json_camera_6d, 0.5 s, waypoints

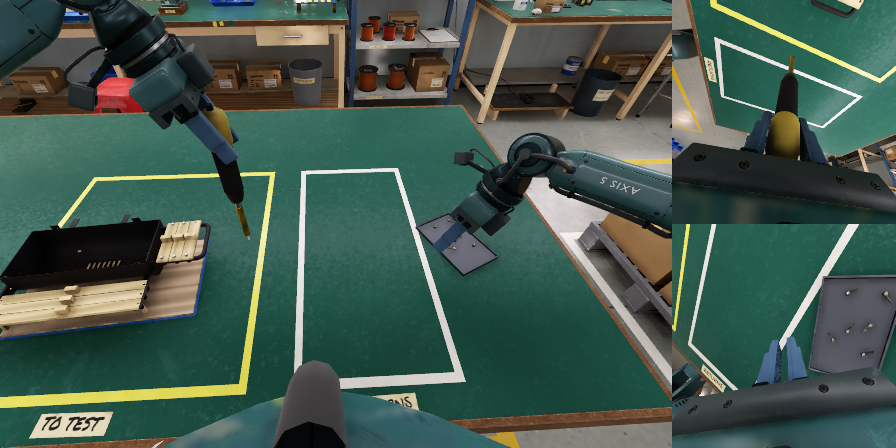R 200 35 604, -45 65 62, 64 -25 73, 10. L -147 -107 438, 42 58 70, -19 -69 70, 35. Base. Camera 518, 0 -71 -71
{"right": {"position": [0.200, 0.035, 0.604], "rotation": [-0.628, -0.719, 0.298, 0.635, -0.253, 0.730], "gripper": 0.010}, "left": {"position": [-0.147, -0.107, 0.438], "rotation": [-0.885, 0.429, 0.183, -0.193, -0.693, 0.695], "gripper": 0.035}, "base": [0.000, 0.000, 0.000]}

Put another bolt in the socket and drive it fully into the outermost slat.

{"right": {"position": [0.261, -0.003, 0.651], "rotation": [-0.337, -0.659, 0.673, 0.941, -0.202, 0.273], "gripper": 0.010}, "left": {"position": [-0.250, -0.145, 0.473], "rotation": [-0.880, 0.444, 0.170, -0.215, -0.689, 0.692], "gripper": 0.000}, "base": [0.000, 0.000, 0.000]}
